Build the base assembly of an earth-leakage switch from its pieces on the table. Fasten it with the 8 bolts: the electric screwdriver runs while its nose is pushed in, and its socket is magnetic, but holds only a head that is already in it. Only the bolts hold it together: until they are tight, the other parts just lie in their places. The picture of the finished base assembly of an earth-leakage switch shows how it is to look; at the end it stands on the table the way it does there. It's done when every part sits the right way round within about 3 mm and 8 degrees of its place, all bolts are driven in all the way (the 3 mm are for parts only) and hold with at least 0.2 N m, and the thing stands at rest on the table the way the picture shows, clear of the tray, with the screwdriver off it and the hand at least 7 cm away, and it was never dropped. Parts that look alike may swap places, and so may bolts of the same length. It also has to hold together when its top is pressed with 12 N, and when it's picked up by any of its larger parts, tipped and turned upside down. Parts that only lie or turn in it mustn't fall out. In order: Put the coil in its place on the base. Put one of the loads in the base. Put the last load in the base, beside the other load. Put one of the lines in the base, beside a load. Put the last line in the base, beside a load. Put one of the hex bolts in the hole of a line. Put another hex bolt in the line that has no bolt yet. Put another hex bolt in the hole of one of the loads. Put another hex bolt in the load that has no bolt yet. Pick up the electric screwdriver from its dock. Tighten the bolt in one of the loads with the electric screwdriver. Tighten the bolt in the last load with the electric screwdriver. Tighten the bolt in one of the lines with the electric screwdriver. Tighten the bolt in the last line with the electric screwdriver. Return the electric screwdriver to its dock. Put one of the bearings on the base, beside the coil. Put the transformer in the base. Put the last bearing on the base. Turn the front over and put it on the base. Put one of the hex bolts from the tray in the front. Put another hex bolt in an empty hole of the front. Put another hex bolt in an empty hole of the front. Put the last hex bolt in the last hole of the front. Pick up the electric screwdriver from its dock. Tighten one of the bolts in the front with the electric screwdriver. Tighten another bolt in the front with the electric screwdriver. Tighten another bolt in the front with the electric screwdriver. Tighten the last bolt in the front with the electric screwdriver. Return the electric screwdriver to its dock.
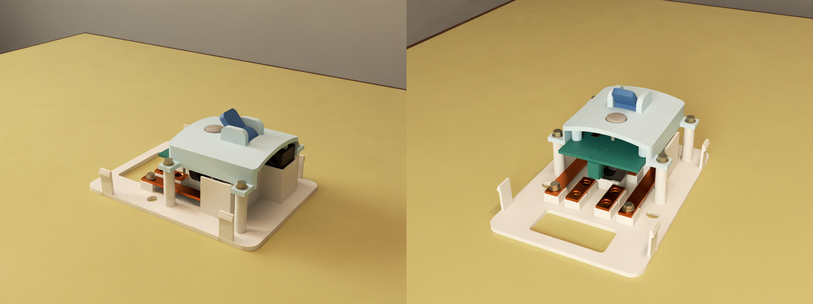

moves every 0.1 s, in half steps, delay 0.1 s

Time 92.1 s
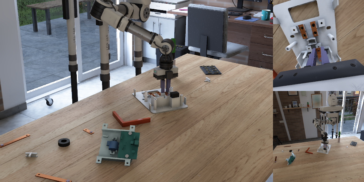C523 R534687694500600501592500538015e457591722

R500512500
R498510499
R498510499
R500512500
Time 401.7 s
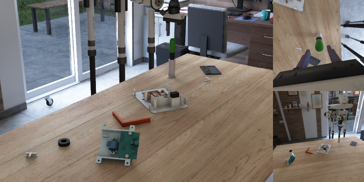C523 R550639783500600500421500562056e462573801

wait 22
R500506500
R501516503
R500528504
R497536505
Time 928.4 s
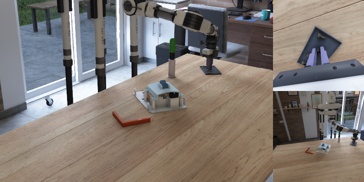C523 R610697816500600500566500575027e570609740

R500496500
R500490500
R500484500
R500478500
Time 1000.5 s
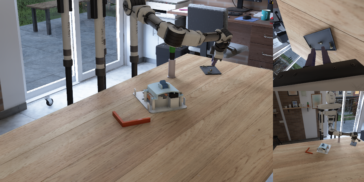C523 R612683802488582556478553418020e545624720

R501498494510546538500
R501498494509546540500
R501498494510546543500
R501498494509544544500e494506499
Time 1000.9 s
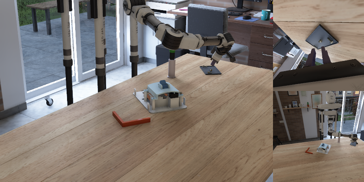C523 R612683801486574565441547434020e543626720

R501498494509542544500
R501498494509538544500
R501498494508536546500
R501500494507532543500
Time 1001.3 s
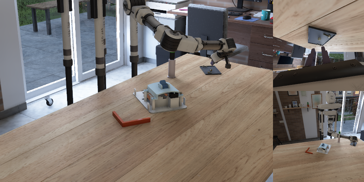C523 R613682800484564575412525459020e541628719

R500502496506526538500e502502501
R501512498505520528500
R503524499502514517500
R500528500501506510500
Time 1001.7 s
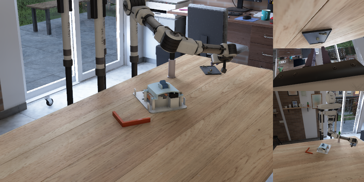C523 R613685799483556581402501478020e541630720

R501524498
R500514500
hold
hold
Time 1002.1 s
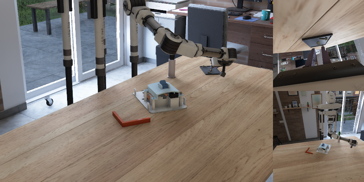C523 R613688799482556581402500478020e542632722

hold
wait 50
R500504504500502500500
R496508511500504500500
R493512521
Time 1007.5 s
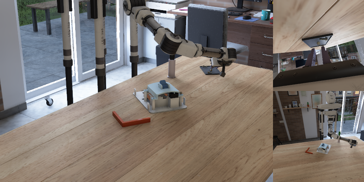C523 R613689800483556581402500480020e541632721

R490514529500504500500
R491516532
R493520528
R495518525
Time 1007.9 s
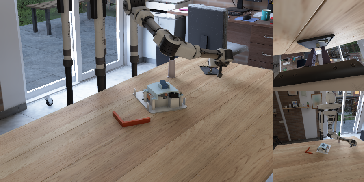C523 R611692805485556581402500482020e541634722

R498514515e506502506
R499510506
R499508502
R499506502
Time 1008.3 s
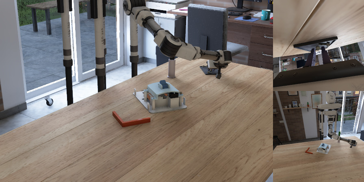C523 R611695808485556581402500481020e542636724

hold
R500502500500500500480
hold
R500500500
hold
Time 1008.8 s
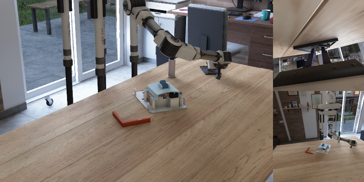C523 R611696808485556581402500481019e542636724

hold
hold
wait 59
R500494500
R500486500
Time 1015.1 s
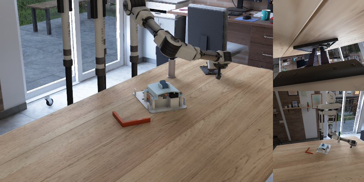C523 R611695808485556581402500481013e542636724

R500470500
R500452500
R501440498e500468484
R500432500
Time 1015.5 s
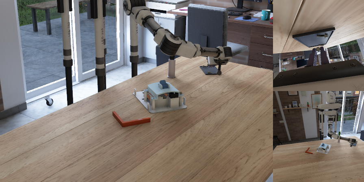C523 R611686808485556581402500482013e541632721

R500428500
R498426499
R496428495501500498500e497462482
R494430490500498496500
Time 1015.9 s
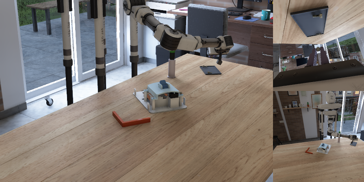C523 R610672808485556581402500482013e541626719

R487434479498496492500
R478438466496492486500
R465452448496488479500e450468467
R453468429494484471500
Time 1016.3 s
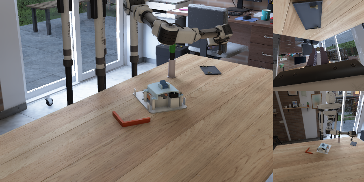C523 R606657801487560579403510476013e534616711

R445482415491480467500
R441492411489478464500e408490468
R439500410489478464500
R438504407488476465500e401494480
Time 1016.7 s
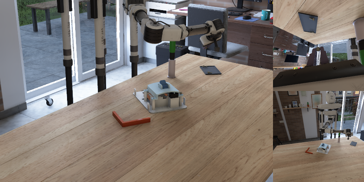C523 R593655782493568573414533461013e514614704

R438504407487476467500
R438504407487476467500
R437504409487474467500e403498500
R437504409484472468500
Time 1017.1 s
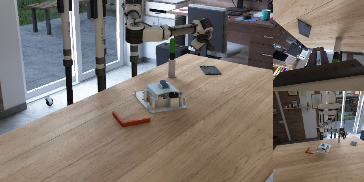C523 R580656762500576565433548443013e492614703

R436504406484472468500
R438502407483472469500e410500515
R438500407483472469500
R439502405482472471500e420498523
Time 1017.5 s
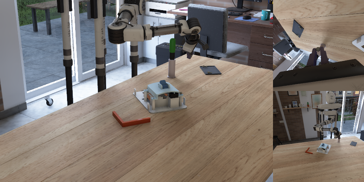C523 R568656744505582557456553427013e477614705

R439504405482472471500
R438502407481470473500
R438502407480470475500e437502529
R441502406480470475500
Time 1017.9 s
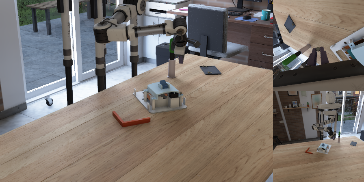C523 R552656721513588546488547413013e457615712

R441502406480470475500e449502528
R440502408479470476500
R439502410476468477500
R439500410476468477500e463502527
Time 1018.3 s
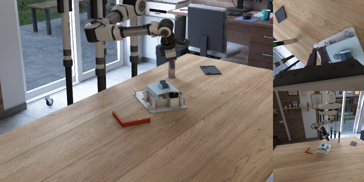C523 R541657704520591537513535407013e448616717

R438502407477470480500
R439502405474470481500
R443506410476470482500e481504517
R449512420478472485500
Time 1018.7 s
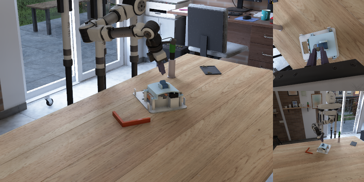C523 R526657681528593525541512410013e441618723

R459520435481478489500
R470530453484484491500
R479538467490488494500
R487544479493492496500e498516508
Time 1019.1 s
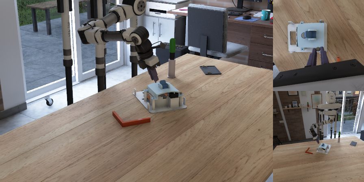C523 R519663670532593519553499415013e440621725

R492546486495496497500
R495546493497498498500
R498542496
R499532497
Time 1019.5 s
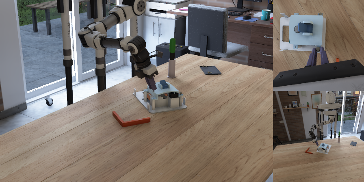C523 R518672668533593518555496417013e440624726

R500518500
hold
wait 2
R500500500
hold
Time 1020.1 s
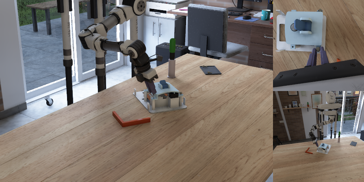C523 R518675668533593518555496417013e441627727

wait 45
R500504500
R500508500
R500510500
R500508500498500499500
R500508500
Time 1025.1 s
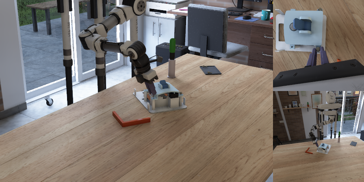C523 R518677668533593518555496417013e441627727

R500506500
R500504500
R500504500
R500506500
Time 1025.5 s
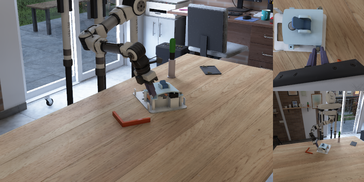C523 R518678668533593517555496417013e441628728

R500506500
R502506501
R500508500
R500500500
R500498500
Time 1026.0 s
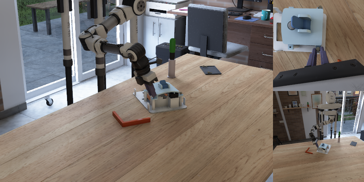C523 R518679668533593517555495417013e441629728

hold
hold
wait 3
R500498500
R500496500
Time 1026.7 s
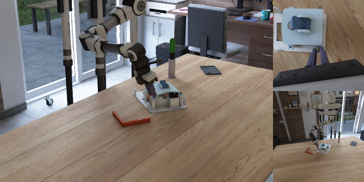C523 R518679668533593517555496417013e441629728

R500496500
R502498501
hold
R500504500
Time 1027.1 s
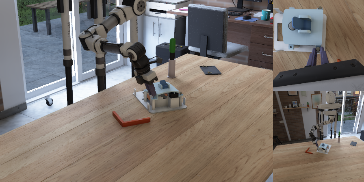C523 R518678668533593517555496417013e441629728

R500506500
hold
hold
hold
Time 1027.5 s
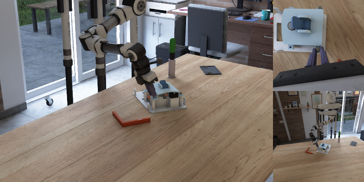C523 R518679668533593517555496417013e441629728

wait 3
R500498500
R500494500
hold
R498498499
R498502499
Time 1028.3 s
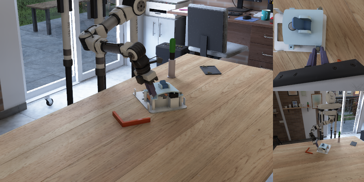C523 R518678668533593517555496417013e441629728

R500506500
hold
R500502500
hold
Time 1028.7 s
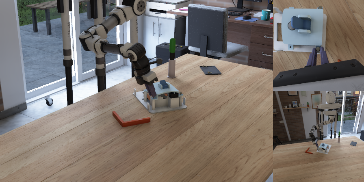C523 R518679668533593517555496417013e441629728

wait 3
R500498500
R500496500
R500494500
R501496498
R501502498
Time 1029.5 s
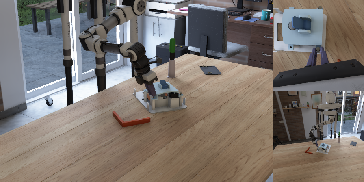C523 R518678668533593517555496417013e441629728

R500506500
R500506500
hold
hold
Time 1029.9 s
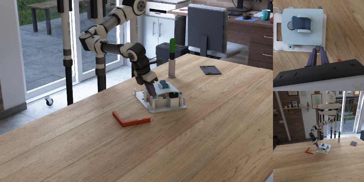C523 R518679668533593517555496417013e441629728

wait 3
R500502500
R500504500
R500508500
R500510500
R500498500
hold
hold
